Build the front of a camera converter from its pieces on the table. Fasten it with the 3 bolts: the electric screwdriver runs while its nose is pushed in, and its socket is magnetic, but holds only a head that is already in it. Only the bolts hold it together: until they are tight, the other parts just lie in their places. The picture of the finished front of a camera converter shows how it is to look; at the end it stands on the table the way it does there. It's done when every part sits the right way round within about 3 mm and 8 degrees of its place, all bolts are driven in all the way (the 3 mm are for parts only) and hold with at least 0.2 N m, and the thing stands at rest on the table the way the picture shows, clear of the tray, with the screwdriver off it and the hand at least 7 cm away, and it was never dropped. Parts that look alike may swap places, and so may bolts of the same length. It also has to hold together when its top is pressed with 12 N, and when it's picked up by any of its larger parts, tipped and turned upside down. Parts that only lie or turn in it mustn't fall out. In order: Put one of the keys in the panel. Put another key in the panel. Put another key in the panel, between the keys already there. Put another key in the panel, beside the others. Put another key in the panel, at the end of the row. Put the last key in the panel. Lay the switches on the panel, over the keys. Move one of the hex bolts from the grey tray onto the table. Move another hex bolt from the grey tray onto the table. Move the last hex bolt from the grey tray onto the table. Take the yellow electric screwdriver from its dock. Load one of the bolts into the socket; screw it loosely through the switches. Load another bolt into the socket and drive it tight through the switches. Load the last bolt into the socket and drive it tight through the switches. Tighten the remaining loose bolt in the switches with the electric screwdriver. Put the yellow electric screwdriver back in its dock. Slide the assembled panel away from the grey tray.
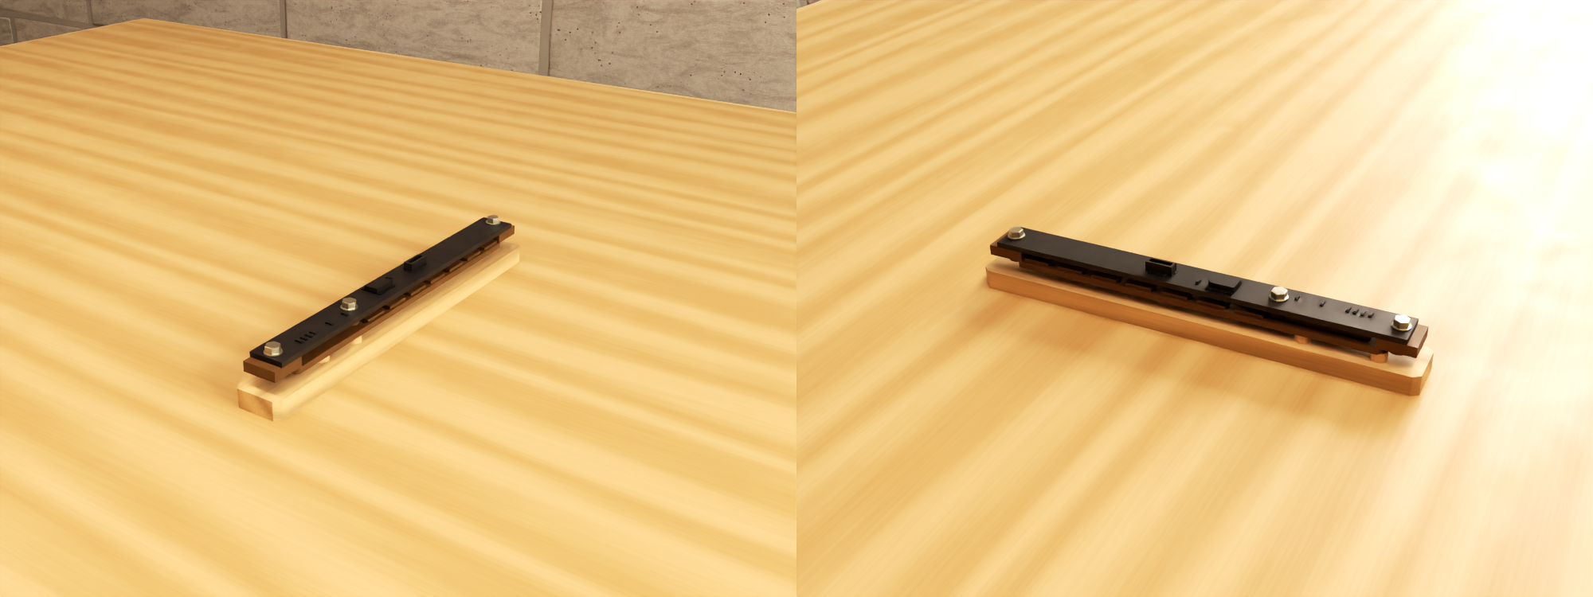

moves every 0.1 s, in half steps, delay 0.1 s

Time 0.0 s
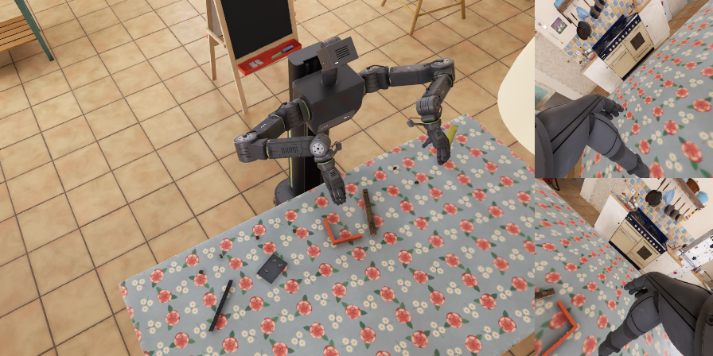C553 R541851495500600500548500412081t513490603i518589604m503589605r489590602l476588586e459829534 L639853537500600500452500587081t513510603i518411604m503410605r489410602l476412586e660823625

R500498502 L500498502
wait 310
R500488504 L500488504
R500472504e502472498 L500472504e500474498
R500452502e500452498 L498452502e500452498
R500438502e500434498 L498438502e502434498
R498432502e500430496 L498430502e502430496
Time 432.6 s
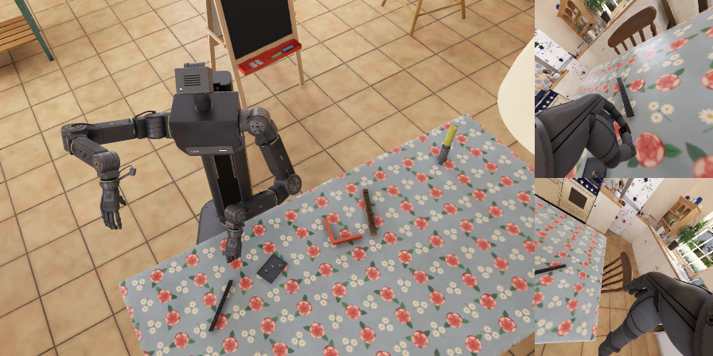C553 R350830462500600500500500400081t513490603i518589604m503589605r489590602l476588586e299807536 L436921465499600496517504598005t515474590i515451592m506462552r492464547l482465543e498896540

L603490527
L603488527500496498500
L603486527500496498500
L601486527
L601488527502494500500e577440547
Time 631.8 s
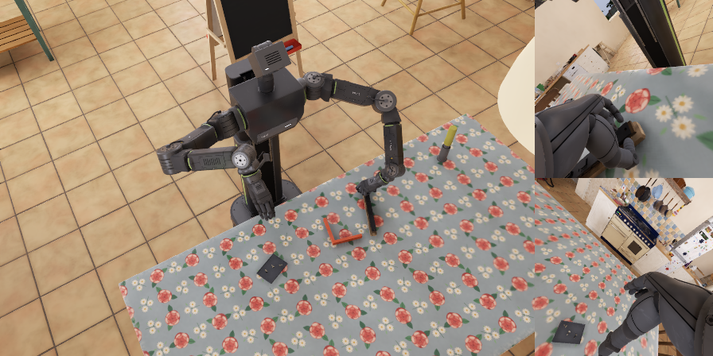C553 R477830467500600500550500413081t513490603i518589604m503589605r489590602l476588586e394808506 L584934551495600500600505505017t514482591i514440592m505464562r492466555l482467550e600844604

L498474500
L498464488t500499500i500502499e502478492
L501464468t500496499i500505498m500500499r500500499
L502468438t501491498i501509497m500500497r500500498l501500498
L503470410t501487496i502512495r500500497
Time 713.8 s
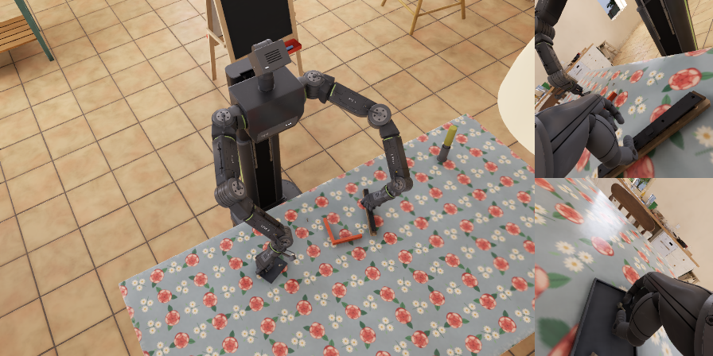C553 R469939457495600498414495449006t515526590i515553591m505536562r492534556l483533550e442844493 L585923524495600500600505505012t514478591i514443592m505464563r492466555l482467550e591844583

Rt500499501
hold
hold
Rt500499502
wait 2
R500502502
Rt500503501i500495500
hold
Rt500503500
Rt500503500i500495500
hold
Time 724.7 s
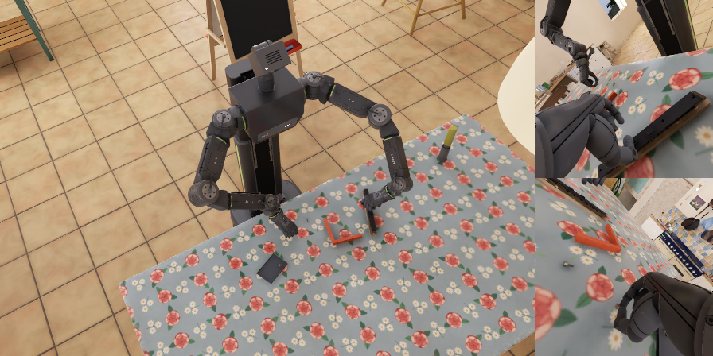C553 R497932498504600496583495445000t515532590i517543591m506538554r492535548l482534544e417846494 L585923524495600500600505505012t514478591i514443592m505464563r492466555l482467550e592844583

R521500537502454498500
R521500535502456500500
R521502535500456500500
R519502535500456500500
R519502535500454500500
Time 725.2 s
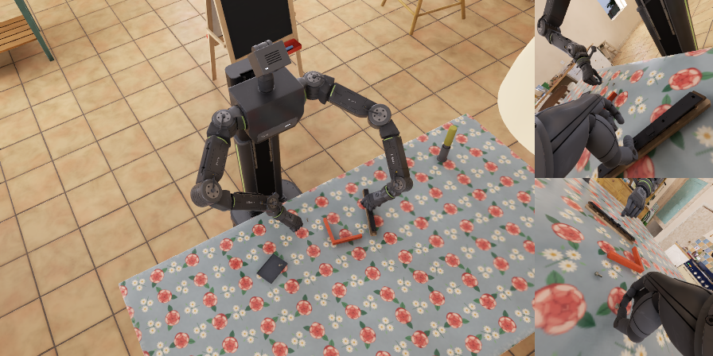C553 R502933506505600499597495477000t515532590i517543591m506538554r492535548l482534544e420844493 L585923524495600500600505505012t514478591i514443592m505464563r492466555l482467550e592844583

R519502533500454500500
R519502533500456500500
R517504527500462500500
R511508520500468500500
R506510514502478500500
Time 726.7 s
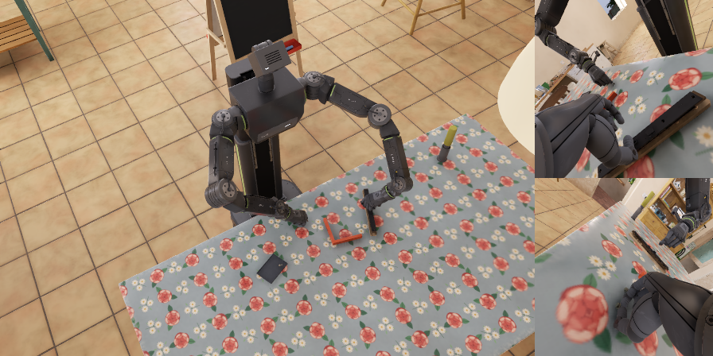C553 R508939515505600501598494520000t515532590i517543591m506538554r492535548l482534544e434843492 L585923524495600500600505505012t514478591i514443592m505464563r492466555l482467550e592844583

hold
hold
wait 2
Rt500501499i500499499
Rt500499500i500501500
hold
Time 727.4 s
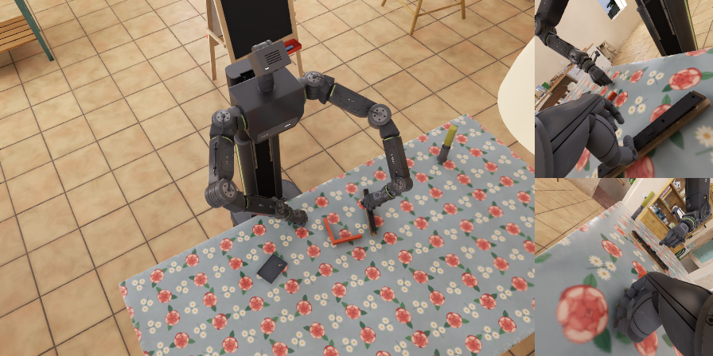C553 R508939515505600501598494520000t515532590i517543591m506538554r492535548l482534544e434843492 L585923524495600500600505505012t514478591i514443592m505464563r492466555l482467550e592844583

Rt500498500i500502500
Rt500497500i500503500
Rt500495500i500504500
Rt500495500i499507500m500499504r500499503l500499503
Rt500497501m500499506r500499504
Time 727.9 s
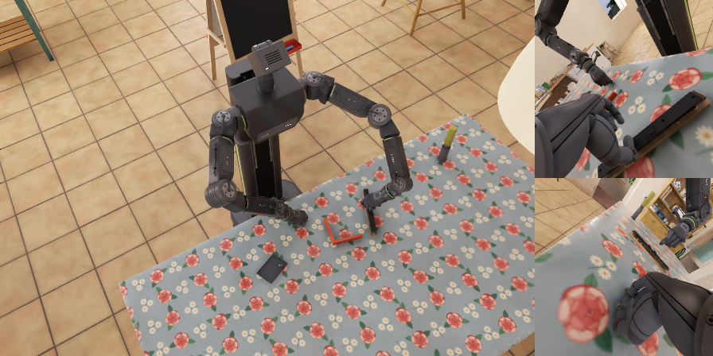C553 R507939516505600501598494520001t515529590i516547591m506538554r492535548l482534544e434843492 L585923524495600500600505505012t514478591i514443592m505464563r492466555l482467550e592844583

Ri499505501m500499506r500499503
Ri499502501m500500504r500500502
Rr500500502l500500501
Rm500500502l500500501
Rr500500502l500500501
Rr500500502l501499503
hold
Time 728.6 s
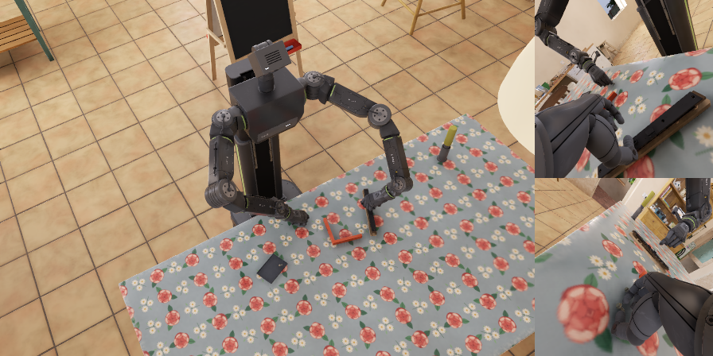C553 R507939516505600501598495520007t515526590i515553592m506536562r492534554l482533548e434843492 L585923524495600500600505505012t514478591i514443592m505464563r492466555l482467550e592844583

Rl500500501
Rl500500501
hold
hold
hold
hold
hold
hold
hold
hold
hold
hold
hold
hold
Rt500499501
hold
hold
Rt500499500
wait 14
Rt499500500
hold
hold
hold
hold
Rt501500501
hold
hold
hold
hold
Rt501500500
hold
hold
hold
hold
hold
hold
hold
hold
Rt500499500
R500492500
R500474500
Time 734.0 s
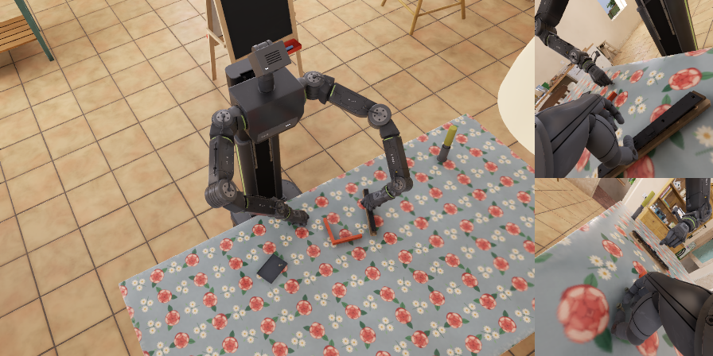C553 R507939516505600501598495520007t515526591i515553592m506536562r492534555l482533550e434843492 L585923524495600500600505505012t514478591i514443592m505464563r492466555l482467550e592844583

R498452496
R494428490500502500500
R489426480500510500500t499497500i499504500
R483446467500524500500e472452499
R477472455500538500500
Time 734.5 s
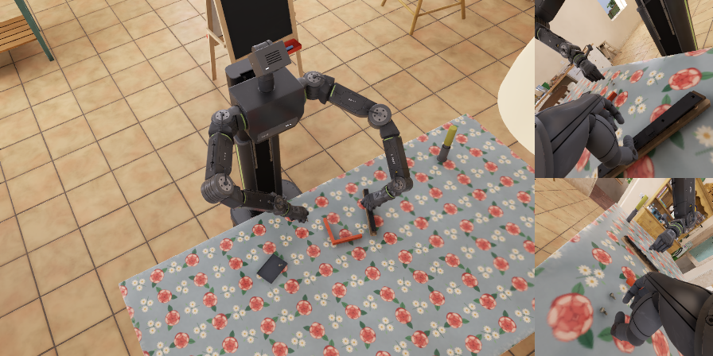C553 R506927513506600501598494517010t514524591i514555592m506536562r492534555l482533550e432833491 L585923524495600500600505505012t514478591i514443592m505464563r492466555l482467550e592844583

R474492447500544500500t500499500
R470502441500546500500
R470506435500546500500
R468506433500546500500e444534512
R468506435500546500500
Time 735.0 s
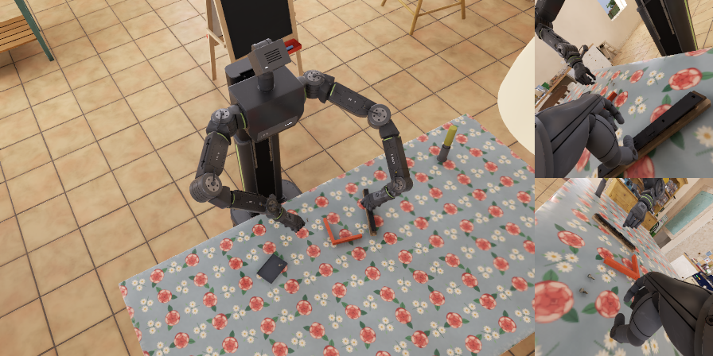C553 R501926500505600499598494483012t514522591i514557592m506536562r492534555l482533550e421833492 L585923524495600500600505505012t514478591i514443592m505464563r492466555l482467550e591843583

R466504437500546500500e448536514
R466502437498546500500
R466504435498546500500
R468502433498546500500
R468506433500546500500
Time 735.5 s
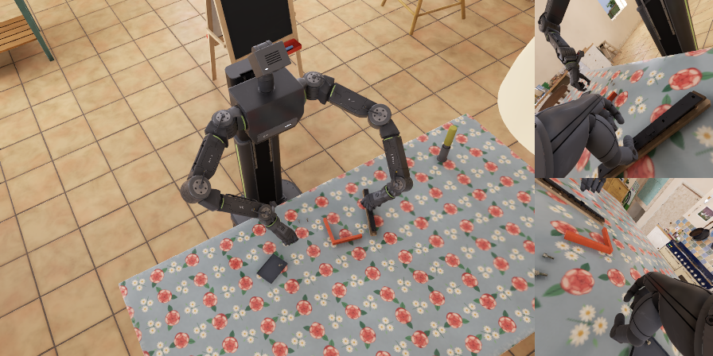C553 R493927485505600498586495450012t514522591i514557592m506536562r492534555l482533550e410840495 L585923524495600500600505505012t514478591i514443592m505464563r492466555l482467550e592844584

R470504433500546500500
R470504433500548500500e500506502
R470502433498548500500
R472502437498544500500
R474502445498538500500
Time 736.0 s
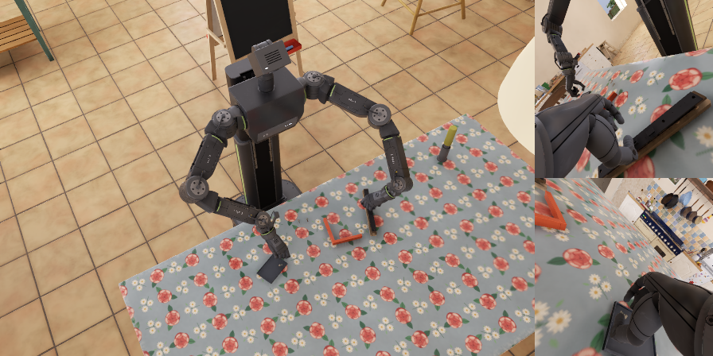C553 R487928470504600497563495423012t514522591i514557592m506536562r492534555l482533550e408842496 L585923524495600500600505505012t514478591i514443592m505464563r492466555l482467550e592844583

R479502455498532500500
R485502469498522500500
R493500482500514500500
R494498488500510500500
R496498494
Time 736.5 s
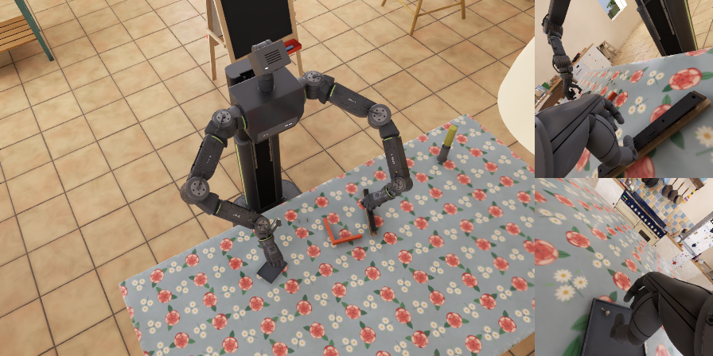C553 R483929461503600496547495412012t514522591i514557592m506536562r492534555l482533550e409844496 L585923524495600500600505505012t514478591i514443592m505464563r492466555l482467550e592844583

hold
R498500500
hold
hold
R500498502
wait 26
R500500502500500502500
R500502504506500504500
R502506506512500506500
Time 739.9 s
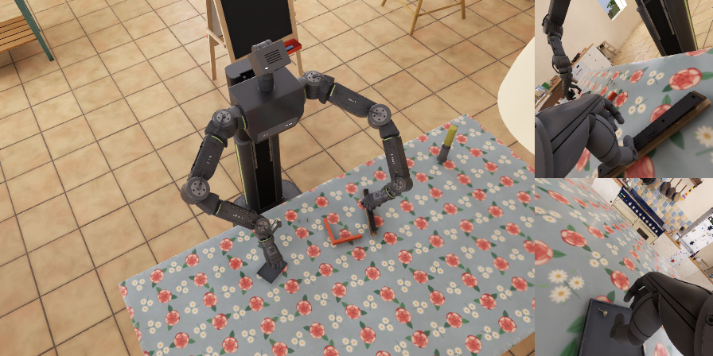C553 R483929461503600496545495411012t514522591i514557592m506536562r492534555l482533550e409844496 L585923524495600500600505505012t514478591i514443592m505464563r492466555l482467550e592844583

R504510508520500511500
R506514510526500515500e543480485
R506514510528500515500
R504512508524500513500
R502512506516500509500
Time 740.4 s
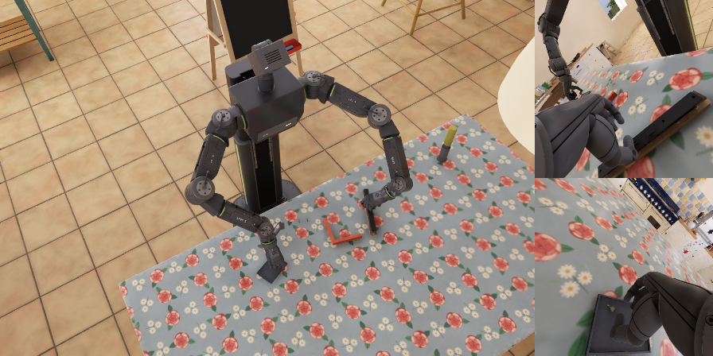C553 R483932462495599511545512411012t514522591i514557592m506536562r492534555l482533550e415841494 L585923524495600500600505505012t514478591i514443592m505464563r492466555l482467550e591844583

R500512506510500506500
R500514506
R500516504
R500516504
R498516504
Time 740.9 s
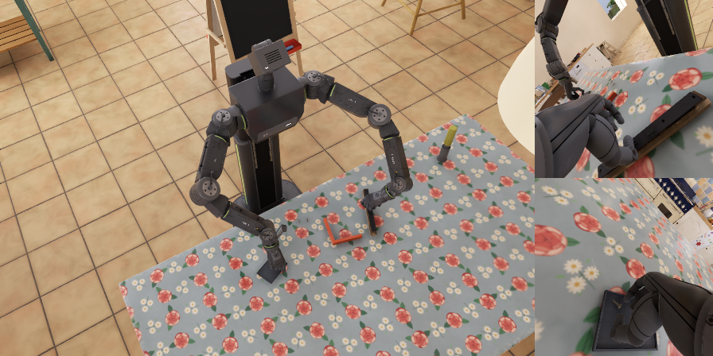C553 R483935464490598519544521413012t514522591i514557592m506536562r492534555l482533550e419841493 L585923524495600500600505505012t514478591i514443592m505464563r492466555l482467550e591843583

R496512508
R494506512
R489502516
R489500516i500499500
R490494510
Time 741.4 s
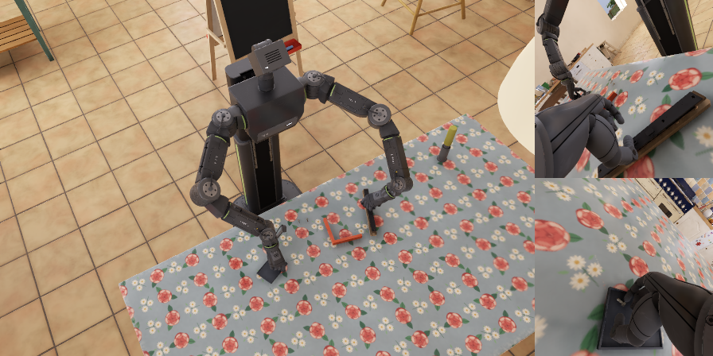C553 R483937465490598518544521413012t514522591i514558592m506536562r492534555l482533550e419843494 L585923524495600500600505505012t514478591i514443592m505464563r492466555l482467550e591844583

R494484506
R496476500498500498500
R494472498492500496500
R490470492484500491500e476490503
R484470487478500489500
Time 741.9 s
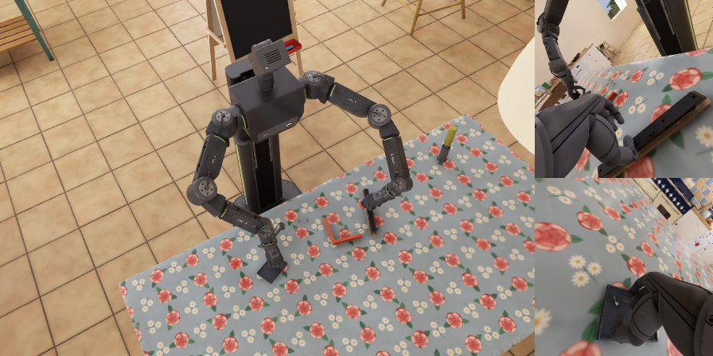C553 R482934466491598517544519412012t514522591i514557592m506536562r492534555l482533550e415841494 L585923524495600500600505505012t514478591i514443592m505464563r492466555l482467550e591844583

R484470485474500485500
R482472485472500485500
R486478488478500487500
R488486492484500491500
hold
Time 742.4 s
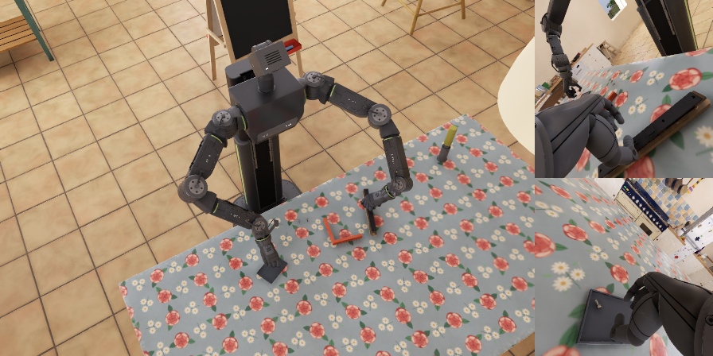C553 R479928462500600499545499411012t514522591i514557592m506536562r492534555l482533550e406841497 L585923524495600500600505505012t514478591i514443592m505464563r492466555l482467550e592844583

R498496500
hold
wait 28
R500500504
R502504512506500504500
R505508522512500506500
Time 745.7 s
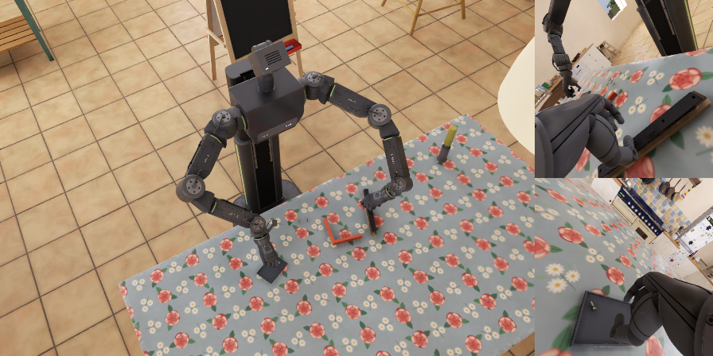C553 R478927461502600496545495411012t514522591i514557592m506536562r492534555l482533550e405842497 L585923524495600500600505505012t514478591i514443592m505464563r492466555l482467550e592844583

R513514536520500511500
R519518545526500513500e543490485
R518518547528500515500
R517518541526500513500
R511518528518500509500
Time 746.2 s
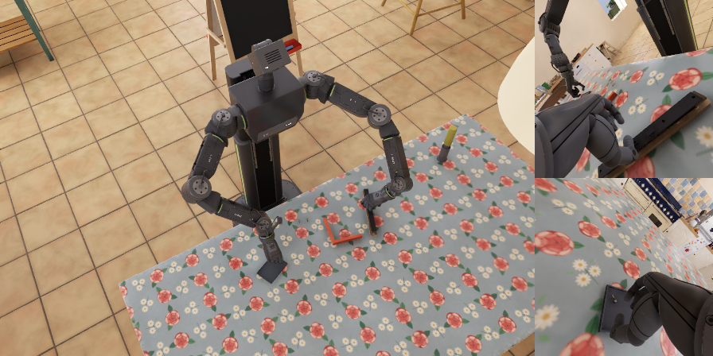C553 R481931470494599512544514411012t514522591i514557592m506536562r492534555l482533550e411840495 L585923524495600500600505505012t514478591i514443592m505464563r492466555l482467550e591843583

R507516516510500504500
R502516508
R500516504
R498516502
R498514500
